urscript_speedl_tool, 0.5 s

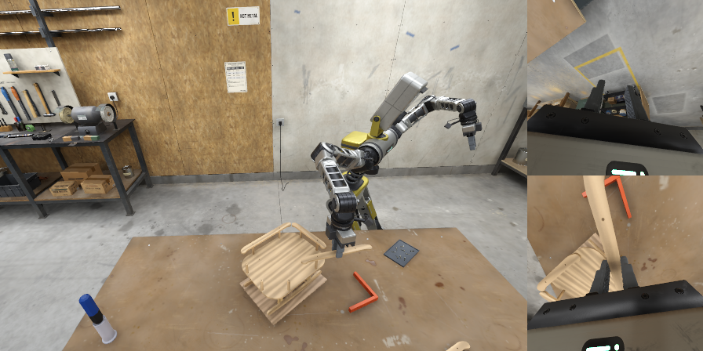R 229 678 615, 0 100 0, 22 0 -98, 20. L 1038 558 1169, 31 91 -27, 64 1 77, 36. Base. Camera 944, -2 51 86, 100 4 0

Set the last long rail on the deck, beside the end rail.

speedl(in_tool([0.095, 0.070, 0.000, 0.00, 0.00, -0.17]), a=5) # right
rq_move(254) # right
speedl(in_tool([0.037, 0.068, -0.018, -0.07, 0.00, -0.15]), a=5) # left
rq_move(171) # left
set_base([0.000, 0.000, -0.153])
